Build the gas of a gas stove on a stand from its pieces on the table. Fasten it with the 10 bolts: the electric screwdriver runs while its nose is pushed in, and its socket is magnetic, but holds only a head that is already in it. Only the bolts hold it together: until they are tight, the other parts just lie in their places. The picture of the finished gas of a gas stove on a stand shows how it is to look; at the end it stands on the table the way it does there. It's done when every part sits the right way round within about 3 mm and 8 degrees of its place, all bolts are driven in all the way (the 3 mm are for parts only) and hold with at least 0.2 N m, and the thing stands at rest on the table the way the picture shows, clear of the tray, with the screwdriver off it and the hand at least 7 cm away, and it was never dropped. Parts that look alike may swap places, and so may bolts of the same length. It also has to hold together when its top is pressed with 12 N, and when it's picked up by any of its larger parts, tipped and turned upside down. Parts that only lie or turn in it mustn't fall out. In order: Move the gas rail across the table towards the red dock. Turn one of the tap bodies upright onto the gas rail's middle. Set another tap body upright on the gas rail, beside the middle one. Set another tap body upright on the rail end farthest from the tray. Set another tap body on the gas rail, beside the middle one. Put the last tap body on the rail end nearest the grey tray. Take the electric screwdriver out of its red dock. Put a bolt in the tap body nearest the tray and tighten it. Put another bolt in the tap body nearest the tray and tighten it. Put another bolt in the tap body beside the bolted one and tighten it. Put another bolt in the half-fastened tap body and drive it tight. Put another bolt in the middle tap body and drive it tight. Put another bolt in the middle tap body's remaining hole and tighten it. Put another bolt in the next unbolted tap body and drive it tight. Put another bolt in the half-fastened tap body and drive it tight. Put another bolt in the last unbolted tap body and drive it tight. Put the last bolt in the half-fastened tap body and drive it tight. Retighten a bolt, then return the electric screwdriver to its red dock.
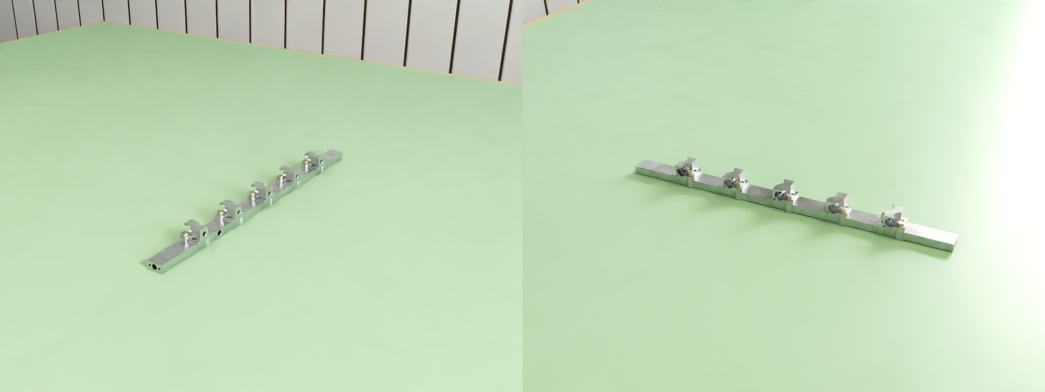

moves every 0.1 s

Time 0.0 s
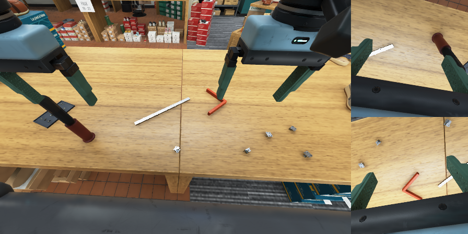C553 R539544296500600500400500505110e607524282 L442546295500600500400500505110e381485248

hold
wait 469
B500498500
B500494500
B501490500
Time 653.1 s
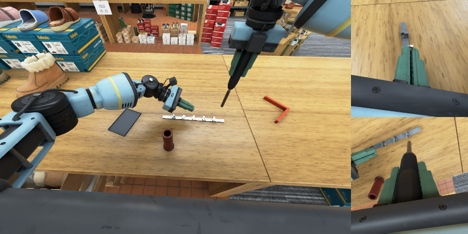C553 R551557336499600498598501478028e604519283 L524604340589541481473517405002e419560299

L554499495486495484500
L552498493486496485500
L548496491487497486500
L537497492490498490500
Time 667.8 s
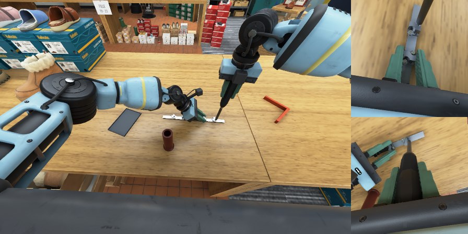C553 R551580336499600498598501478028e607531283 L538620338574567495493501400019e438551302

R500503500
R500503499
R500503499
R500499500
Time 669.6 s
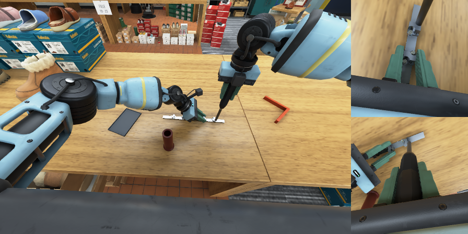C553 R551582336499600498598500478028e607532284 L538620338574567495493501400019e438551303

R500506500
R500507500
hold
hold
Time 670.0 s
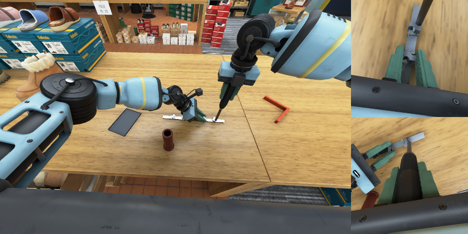C553 R551582336499600498598500478028e607532284 L538620338574567495493501400019e438551303

hold
hold
R500507500
hold
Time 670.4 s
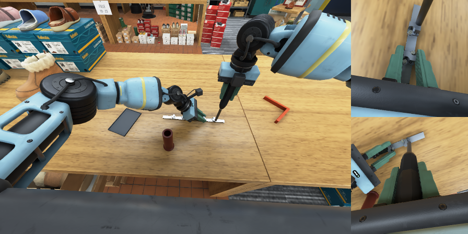C553 R551582336499600498598500478028e607532284 L538620338574567495493501400019e438551303

hold
hold
hold
R500507500
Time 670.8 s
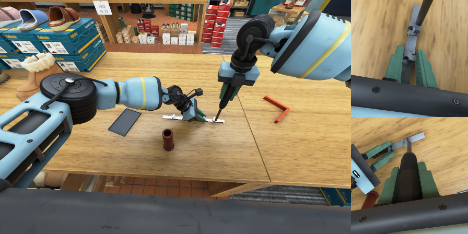C553 R551583336499600498598500478028e607532284 L538620338574567495493501400019e438551303

hold
hold
hold
hold
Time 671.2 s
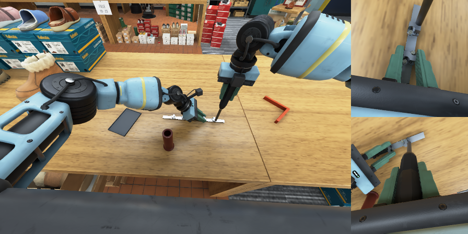C553 R551583336499600498598500478028e607532284 L538620338574567495493501400019e438551303

hold
R500507500
hold
hold
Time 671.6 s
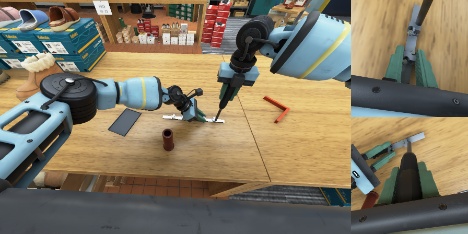C553 R551583336499600498598500478028e607532284 L538620338574567495493501400019e438551303

R501507500
hold
hold
hold
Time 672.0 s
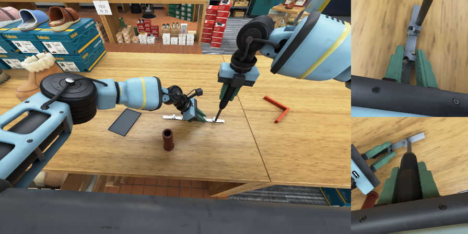C553 R551583336499600498598501478028e607532284 L538620338574567495493501400019e438551303

R500507500
hold
hold
hold
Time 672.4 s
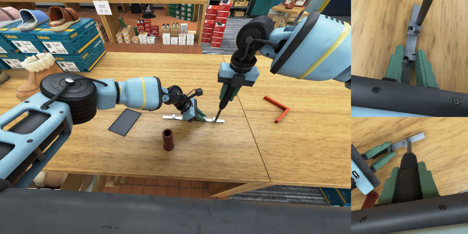C553 R551583336499600498598500478028e607532284 L538620338574567495493501400019e438551303

hold
hold
hold
hold
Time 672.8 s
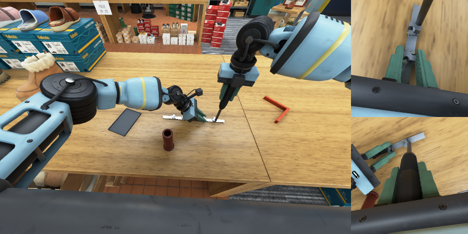C553 R551583336499600498598500478028e607532284 L538620338574567495493501400019e438551303

Re498547502
hold
hold
hold
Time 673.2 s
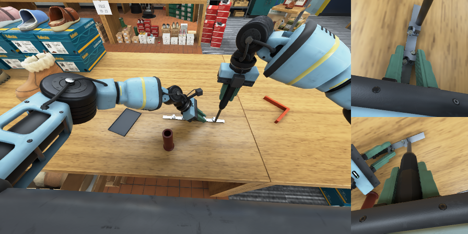C553 R551583336499600498598500478028e606543285 L538620338574567495493500400019e438551303

R500506500
R500501500
R500496500
R500492500
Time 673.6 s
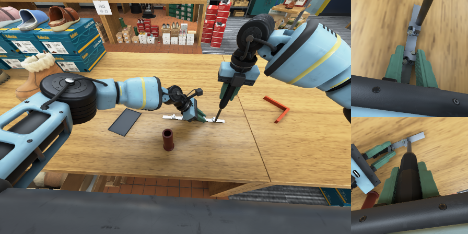C553 R551582336499600498598500478028e606543285 L538620338574567495493500400019e438551302

R501487500e501489500
R500475500e501478500
R501469500e499472499
R500461501e497467499
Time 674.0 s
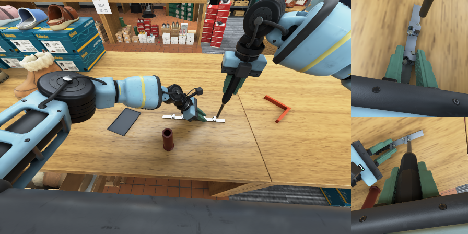C553 R551573335499600498598500478028e606535285 L538620338574567495493500400019e438551302

R500455502e495460498
R501457500e494462496
R500455500e494463494 L500500500500500501514
R501473499e495477496 L500503498500500501513
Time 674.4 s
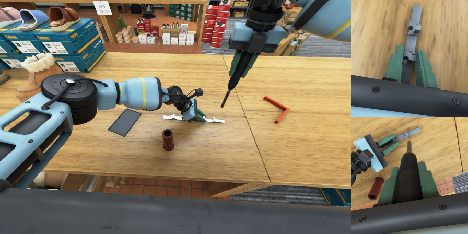C553 R551555336499600498598501478028e604519283 L538620338574567495493500400022e438551302

R500478500e496480496 L500498500
R500489500 L498490501
L494484500499500501500
L487471502500500505500
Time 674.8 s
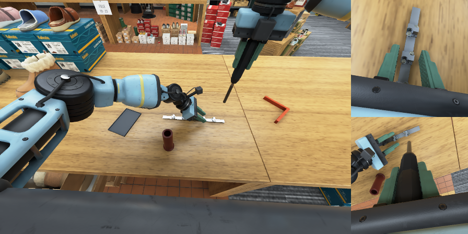C553 R551550336499600498598501478028e603514282 L537617338573568495493500400032e437548303

L478466501501500509500
L466470500501500511500
L456479497500500511500
L449485497500500511500
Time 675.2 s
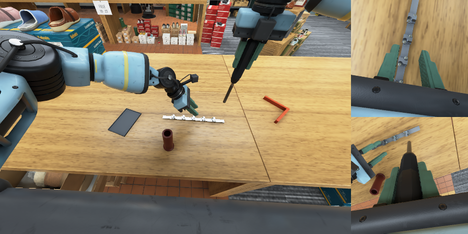C553 R551550336499600498598501478028e603514282 L523604338563578496493501400032e429529302

L447487497501501511500e473466490
L446487496501501511500
R500499500 L446487496500500511500
L446489495500500511500e469483486
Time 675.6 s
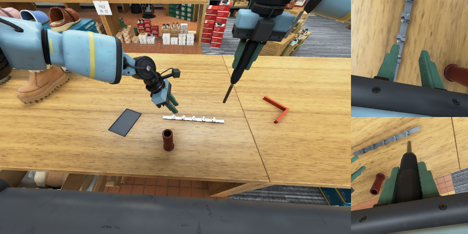C553 R551550336499600498598501478028e603515282 L502599337551586497493501400032e417516297

L447489496500501510500e464494486
L447489498500501510500e463501485
Re500498499 L447488499501500511500e466501485
L447488498501500511500e469501484
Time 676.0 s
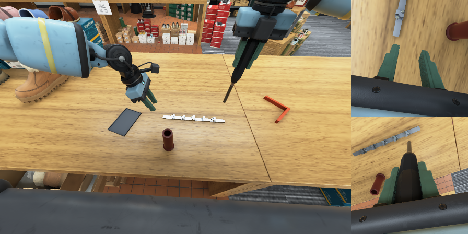C553 R551550336499600498598501478028e603514282 L476593335535594498493500400032e401514290

L447486500501500511500e470502484
L446489498500500511500
L447489499500500511500e474503483
L447491498500500511500
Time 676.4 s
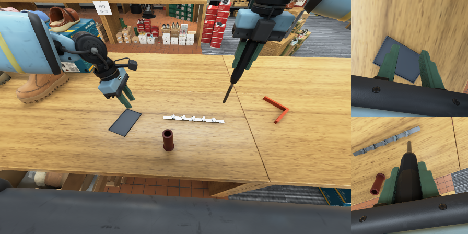C553 R551550336499600498598501478028e603514282 L453588335520598499493500400032e388515283

L447489500500500511500e478507483
L448488499500501511500
L450490498500500510500
L462490498501500508500e486503487
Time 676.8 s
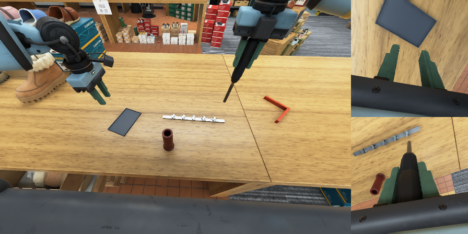C553 R551549336499600498598501478028e602513282 L430582334505600500493500400032e379516275

L474494498500500506500
L487497500e495506497
L496500500500500501500
hold
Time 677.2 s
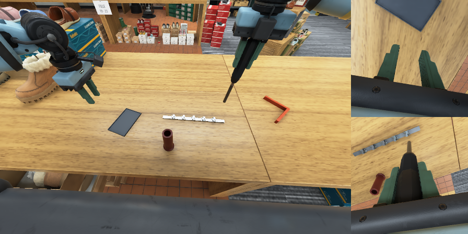C553 R551549336499600498598501478028e602514282 L423581333500600500493500400032e376518272

hold
hold
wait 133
L503501500500500499500
L512505501500500497500
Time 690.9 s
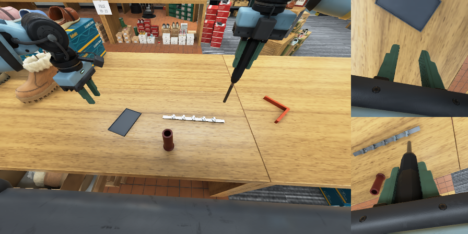C553 R551549336499600498598501478028e602514282 L424581333500600500493500400032e376518273

L524510503499500493500
L536516505499500489500
L545519506499501487500
L549520505499501486500e514511517
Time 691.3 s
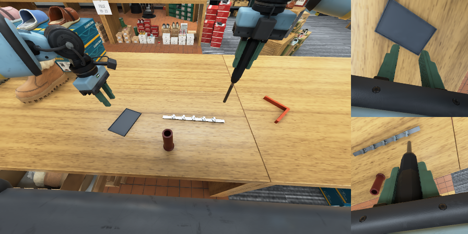C553 R551549336499600498598501478028e602514282 L438588335515599498492499400032e380522278

L550520505499500485500
L551520505499500485500
L551520505499500485500
L552518505500500485500e518518516
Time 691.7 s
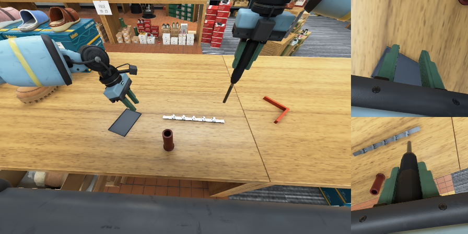C553 R551550336499600498598501478028e603514282 L461597338536593496492499400032e387530286

L552518505500500485500
L552518505500500485500
L550520505499500485500
L550520506499500484500
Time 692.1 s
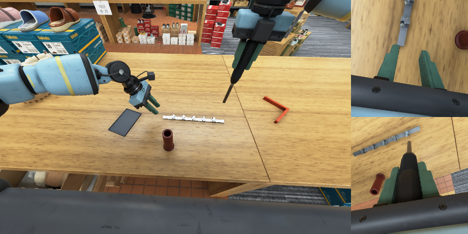C553 R551550336499600498598501478028e603514282 L480604339553585495492500400032e397541293

R496499500 L546522506499500484500e522533510
R488501500 L536527504500500485500
R476502500 L524529502500500488500
R463503500 L511522501500499492500
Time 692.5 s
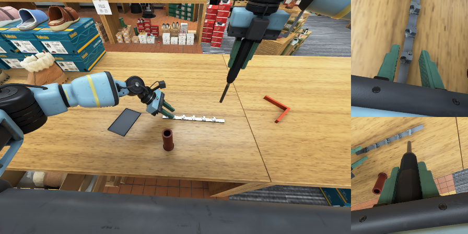C553 R546550336499600498598501478028e599513284 L499615341571570494491500400032e405555295

R454506501 L503516499500500496468
R450506502e464497513
R451509503
R454517505 L500500500
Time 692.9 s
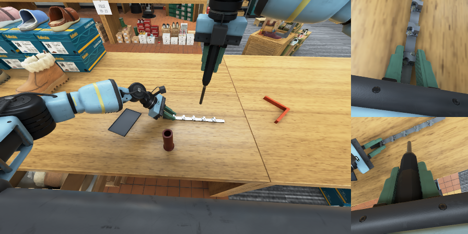C553 R525554337499600498598501478028e584514290 L500620341574567493491500400019e406559295

R462528504
R477538502
R491542501
R498537500
